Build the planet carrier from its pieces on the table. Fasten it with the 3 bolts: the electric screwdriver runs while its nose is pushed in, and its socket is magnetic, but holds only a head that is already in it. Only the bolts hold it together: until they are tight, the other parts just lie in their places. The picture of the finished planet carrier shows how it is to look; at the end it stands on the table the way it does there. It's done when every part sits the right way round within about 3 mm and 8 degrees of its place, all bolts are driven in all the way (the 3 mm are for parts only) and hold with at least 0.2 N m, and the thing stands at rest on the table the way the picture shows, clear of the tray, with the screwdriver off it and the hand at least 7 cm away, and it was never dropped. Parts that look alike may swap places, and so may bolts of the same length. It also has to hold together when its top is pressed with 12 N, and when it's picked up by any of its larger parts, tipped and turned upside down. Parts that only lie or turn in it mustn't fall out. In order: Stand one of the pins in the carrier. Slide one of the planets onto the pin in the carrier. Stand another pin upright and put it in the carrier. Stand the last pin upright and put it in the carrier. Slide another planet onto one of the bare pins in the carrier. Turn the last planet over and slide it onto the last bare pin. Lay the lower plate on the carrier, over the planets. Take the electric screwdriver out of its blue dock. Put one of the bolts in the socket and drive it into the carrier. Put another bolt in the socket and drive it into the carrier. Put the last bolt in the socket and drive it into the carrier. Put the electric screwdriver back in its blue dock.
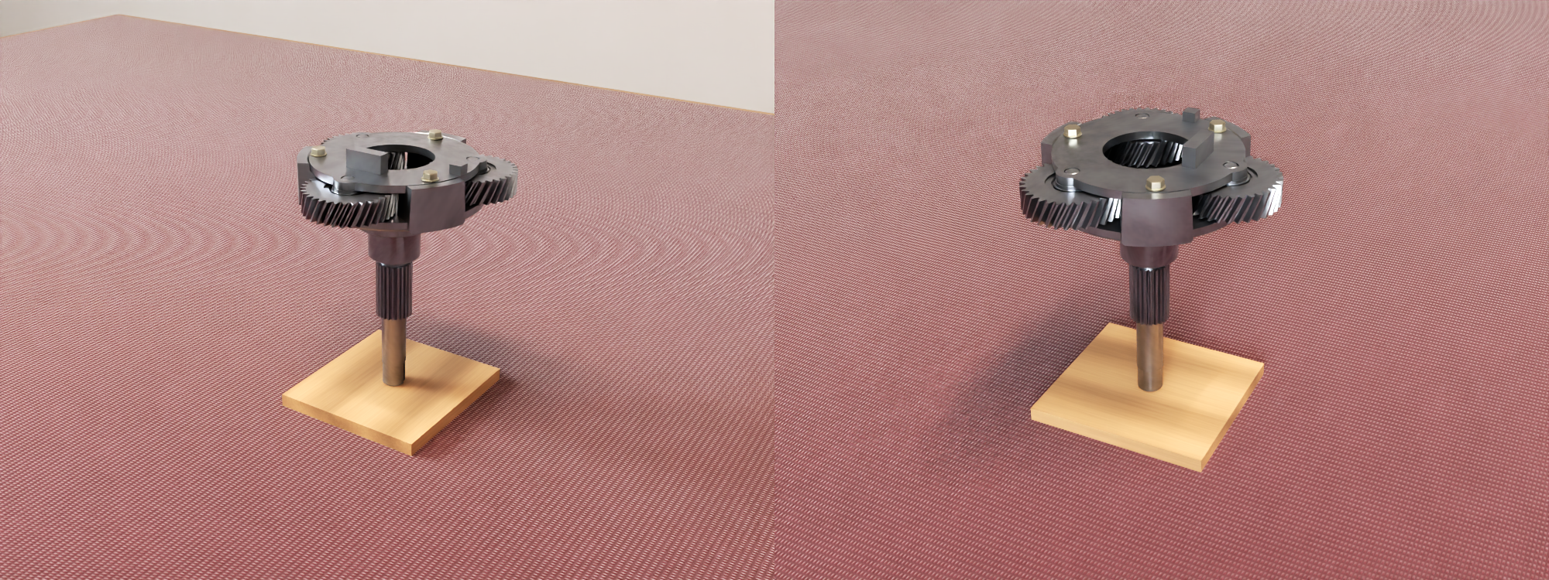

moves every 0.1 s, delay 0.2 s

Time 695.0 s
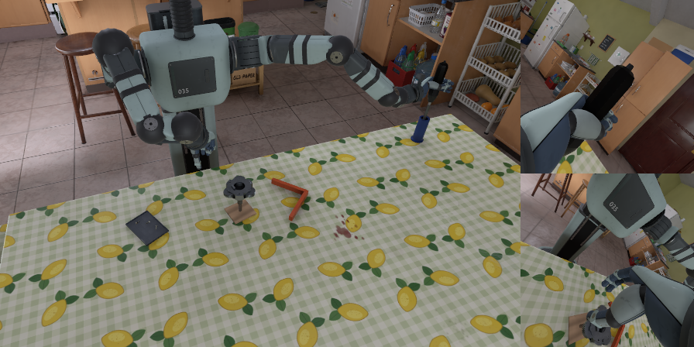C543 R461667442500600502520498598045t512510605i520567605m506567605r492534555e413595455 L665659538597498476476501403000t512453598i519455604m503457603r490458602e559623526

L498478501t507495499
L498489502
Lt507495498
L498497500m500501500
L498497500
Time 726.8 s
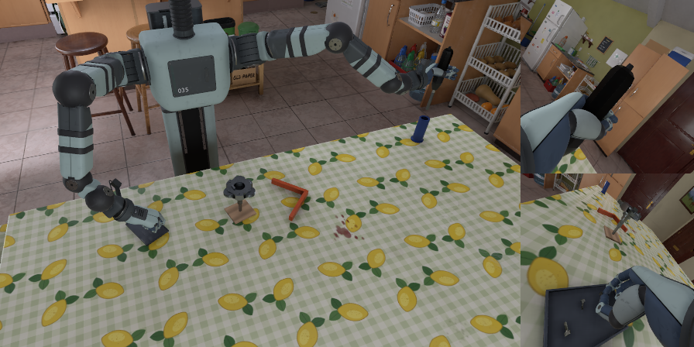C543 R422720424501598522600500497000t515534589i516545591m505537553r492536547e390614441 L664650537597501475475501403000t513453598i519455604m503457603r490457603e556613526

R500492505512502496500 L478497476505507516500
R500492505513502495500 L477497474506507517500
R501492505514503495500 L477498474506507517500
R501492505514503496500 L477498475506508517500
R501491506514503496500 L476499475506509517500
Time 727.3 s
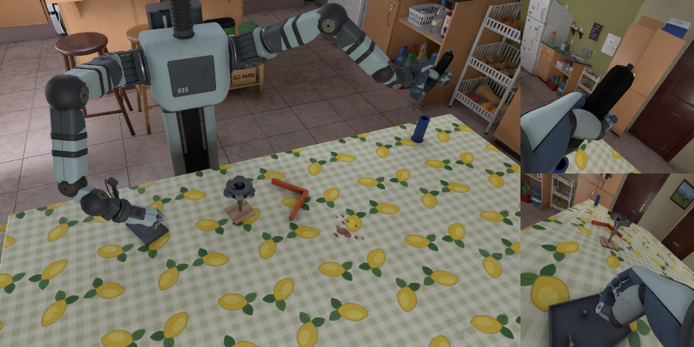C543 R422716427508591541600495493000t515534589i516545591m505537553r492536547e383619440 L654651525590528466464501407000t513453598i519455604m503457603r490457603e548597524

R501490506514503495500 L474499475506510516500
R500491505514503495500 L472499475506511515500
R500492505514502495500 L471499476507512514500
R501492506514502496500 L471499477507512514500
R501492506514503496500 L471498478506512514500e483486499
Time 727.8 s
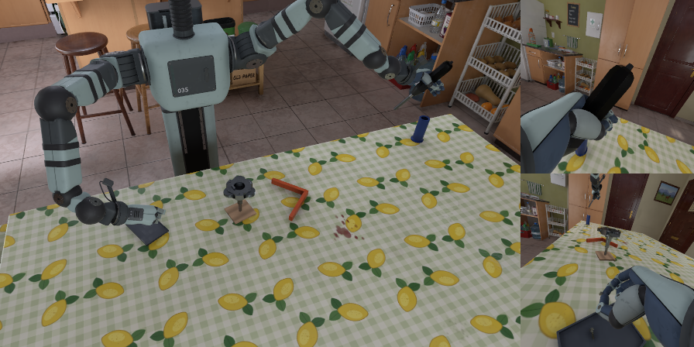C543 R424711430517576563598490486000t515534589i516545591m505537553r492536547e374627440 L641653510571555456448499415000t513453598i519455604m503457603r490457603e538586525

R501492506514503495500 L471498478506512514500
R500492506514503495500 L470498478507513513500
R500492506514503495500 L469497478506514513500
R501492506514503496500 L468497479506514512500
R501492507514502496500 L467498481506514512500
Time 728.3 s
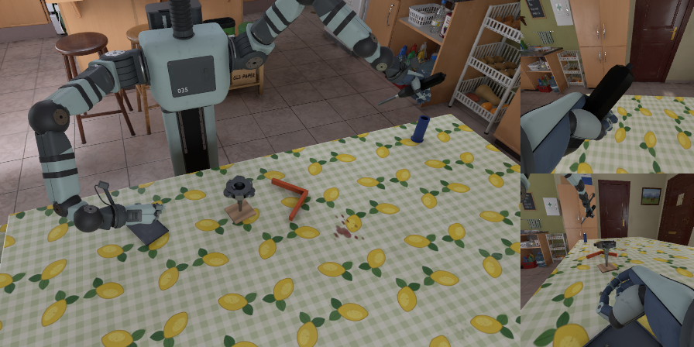C543 R425706433525556579597487478000t515534589i516545591m505537553r492536547e365638442 L625653497544575450430493428000t513453598i519455604m503457603r490457603e530578526

R501491507513502495500 L467499481505515511500
R500492506512503496500 L467499481505516511500
R500493505511503497500 L467500482505516511500
R501495505508502497500 L467499482505515511500
R500497503505501498500 L467500481505515511500
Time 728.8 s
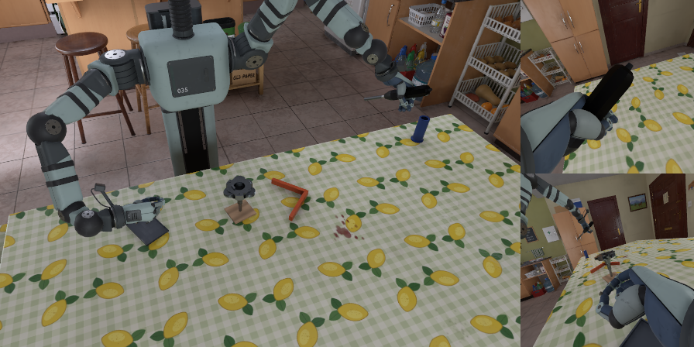C543 R426701436532533589595487470000t515534589i516545591m505537553r492536547e359648445 L607654486513586450416483449000t513453598i519455604m503457603r490457603e523574529

R500498502 L467500482505516510500
L466500484505517510500
L466500488504516509500
L466500489503516508500
L465500490502517508500
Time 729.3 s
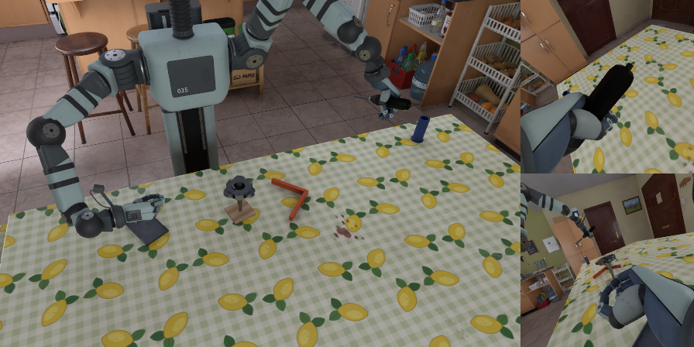C543 R426700437534527590594487468000t515534589i516545591m505537553r492536547e358650446 L588655476482589458409470473000t513453598i519455604m503457603r490457603e520572529

L464501489502517509500
L464501489503517509500
L464501488503517508500
L465501489502517508500
L466500490502517508500
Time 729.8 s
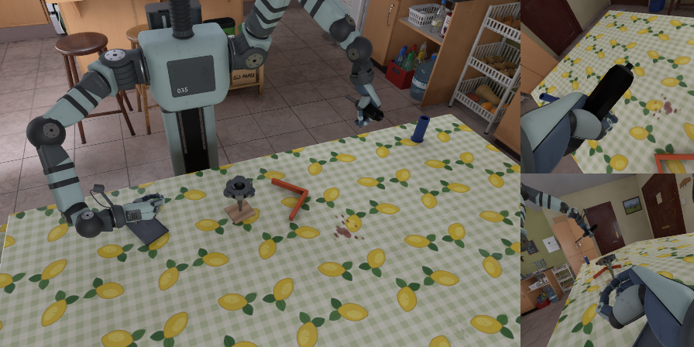C543 R426700437534527590594487468000t515534589i516545591m505537553r492536547e358650446 L568656470458586472410456500000t513453598i519455604m503457603r490457603e518571531

L466501492502518508500
L467502494501518508500
L467501496500517507500
L466500496500517507500
L465499497499518507500
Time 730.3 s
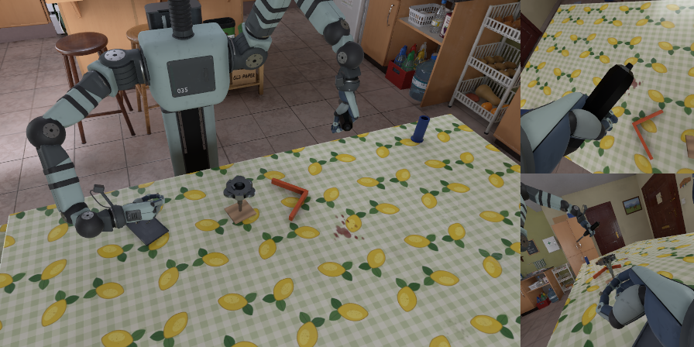C543 R426700437534527590594487468000t515534589i516545591m505537553r492536547e358650446 L549657465439579491422443527000t513453598i519455604m503457603r490457603e519571530

L465500498499518507500
L466500498499518507500
L467501497499517507500
L466501497499517508500
L466500497499518508500
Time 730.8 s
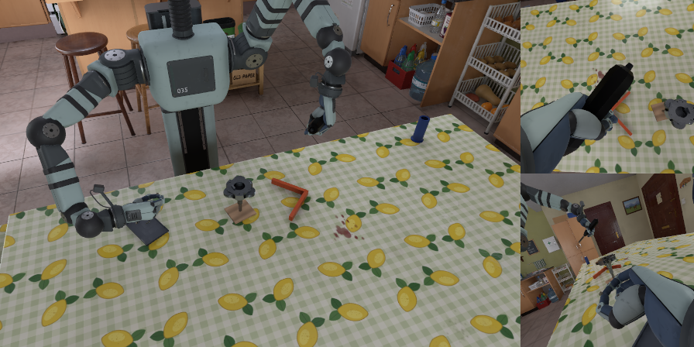C543 R426700437534527590594487468000t515534589i516545591m505537553r492536547e358650446 L530657463430570511443435551000t513453598i519455604m503457603r490457603e521572529

L467500498499518507500
L468500499498517507500
L470500501497517507500
L472501502496517508500
Ri500497499 L472501503496517508500
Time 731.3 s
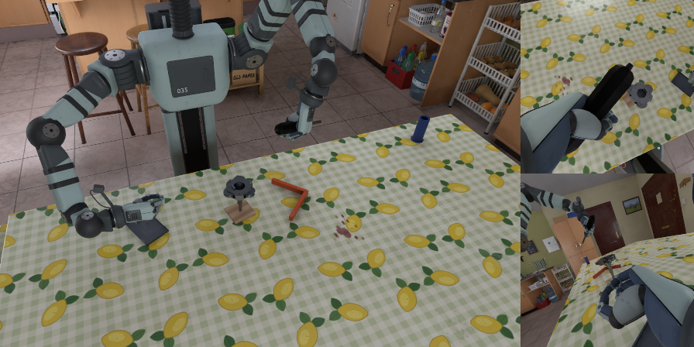C543 R426700437534527590594487468000t515534589i516545591m505537553r492536547e358650446 L512658462428561533472430566000t513453598i519455604m503457603r490457603e523575525

L471501503496517508500
L471502503496517507500
L471502503496517507500
L471502503496517508500
L471501503496516508500
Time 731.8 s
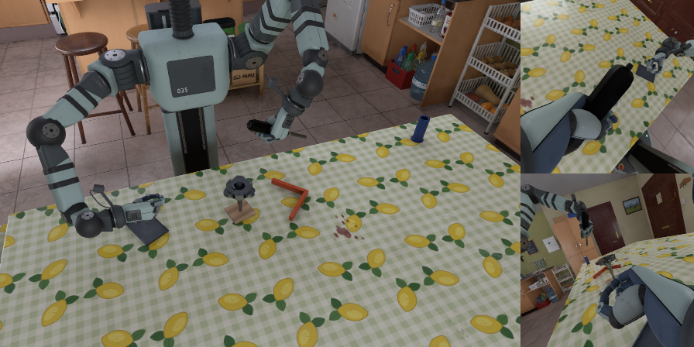C543 R426700437534527590594487468000t515534590i516545591m505537553r492536547e358650446 L497659463433554552505434575000t513453598i519455604m503457603r490457603e525579519

L472500504495516508500
L473500505495516508500
L474501506495516509500
L475502506494516510500
L476501506494515510500
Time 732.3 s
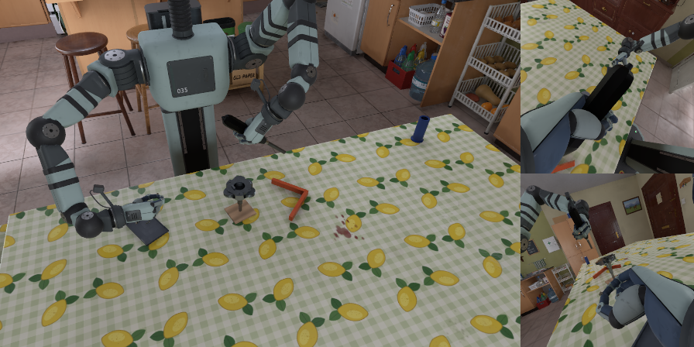C543 R426700437534527590594487468000t515534590i516545591m505537553r492536547e358650446 L482660465444549567538443573000t513453598i519455604m503457603r490457603e526584511

L477501506494515509500
L478501507494515509500
L477501507494516510500
L477501507494516510500
L477500507493515510500
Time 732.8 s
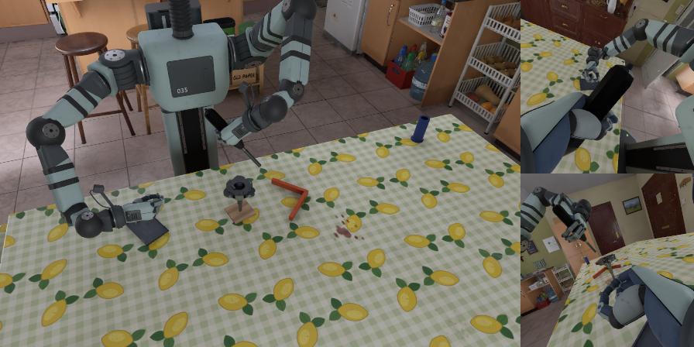C543 R426700437534527590594487468000t515534590i516545591m505537553r492536547e358650446 L469661468456547576567460563000t513453598i519455604m503457603r490457603e525591503

L478500508493515510500
L480501508494515510500
L481501508494514510500
L482500508493514511500
L483500508493514512500
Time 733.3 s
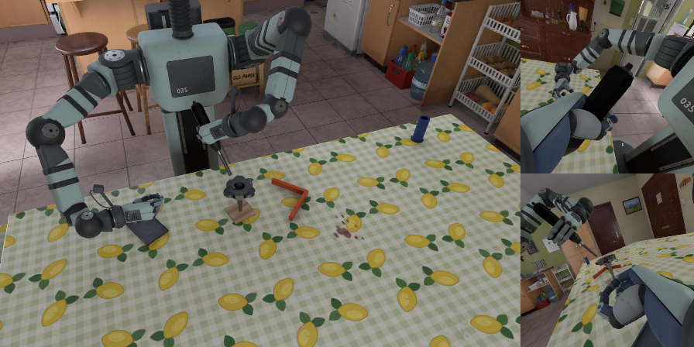C543 R426700437534527590594487468000t515534590i516545591m505537553r492536547e358650446 L458662472470549582588481544000t513453598i519455604m503457603r490457603e521598494

L484500508493513512500
L485500508493513512500
L484499508493514512500
L484500508494514511500
L484500508494513511500
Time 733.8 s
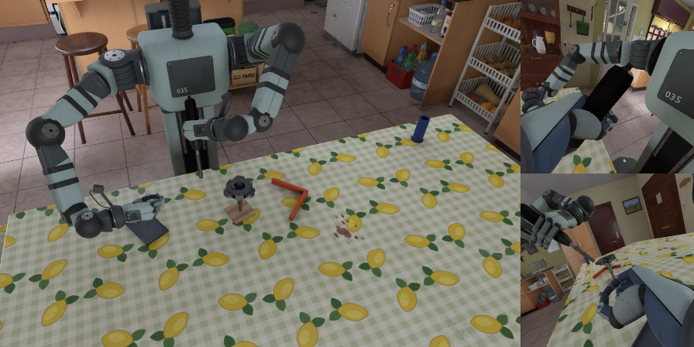C543 R426700437534527590594487468000t515534590i516545591m505537553r492536547e358650446 L449663475479554581598506521000t513453598i519455604m503457603r490457603e516605487

L484501507494513511500
L484503505494512510500
L487506500495508508500
L490509497497505505500
Ri501497498 L494508496498503502500
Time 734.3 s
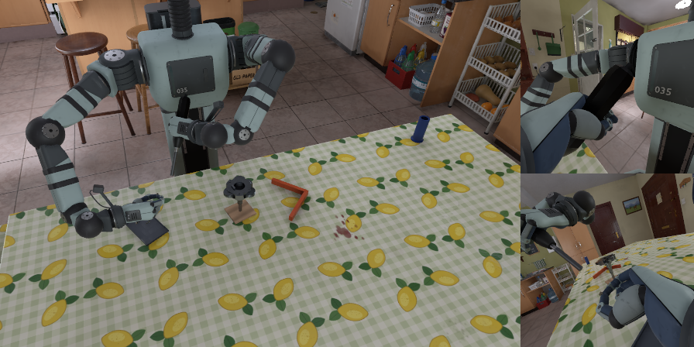C543 R426700437534527590594487468000t515534590i516545591m505537553r492536547e358650446 L440664477487559579597525496000t513453598i519455604m503457603r490457603e510614481

L498506496
hold
Rt500504498
hold
hold
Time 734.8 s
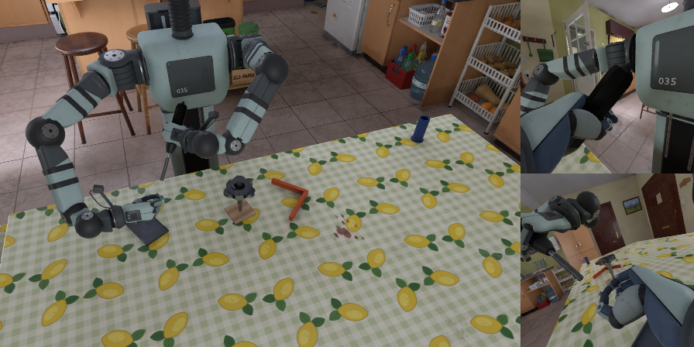C543 R426700437534527590594487468000t515534590i516545591m505537553r492536547e358649446 L438668475489561579596528492000t513453598i519455604m503457603r490457603e508619479

L500499501
hold
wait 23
Rt501504498
hold
hold
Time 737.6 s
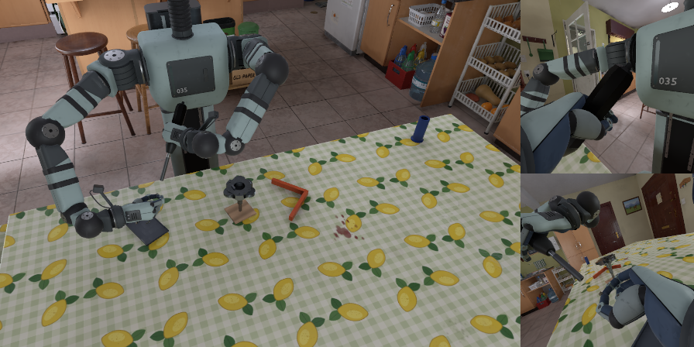C543 R426700437534527590594487468000t515534590i516545591m505537553r492536547e358650446 L438668475488561579596528492000t513453598i519455604m503457603r490457603e508619479

hold
hold
hold
Lr500501500
hold
hold
Lt508493497
hold
hold
Lt508494497
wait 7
L500499501499500501500
R501499502500501499500 L500500500500499502500
R500499502500503498500 L499501499501497502500
R500499502500504497500 L498502497501495503500
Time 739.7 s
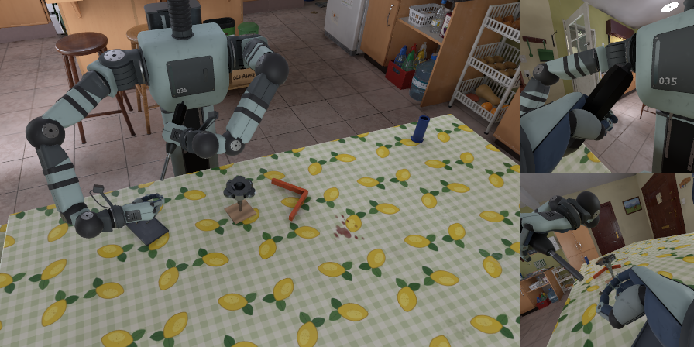C543 R426700437534527590594487468000t515534590i516545591m505537553r492536547e358650446 L438668475488561579595529493000t513453598i519455604m503457603r490457603e508620479

R500499503499505497500 L496503496501494505500
R500499503499507496500 L495504495502493506500
R500498502499507495500 L496505495502493506500
R500499502500506496500 L497506496501494504500
R501499502500505497500 L497505496500495503500
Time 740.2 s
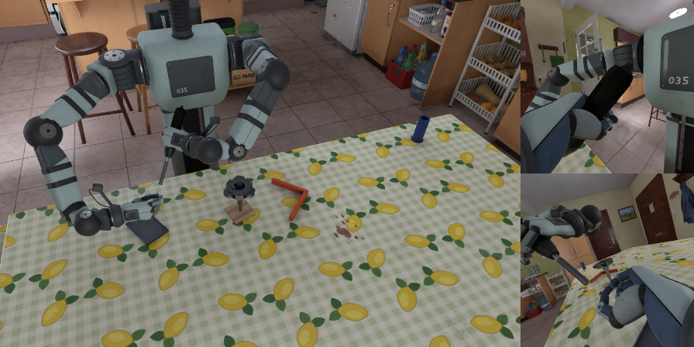C543 R426700437544525586589480460000t515534590i516545591m505537553r492536547e355651448 L436670472475556579593536504000t513453598i519456604m503457603r490457603e510625478

R501499502500504498500 L498504496
L499503497500499501500
L500502499
R500499502499500499500
L500499501
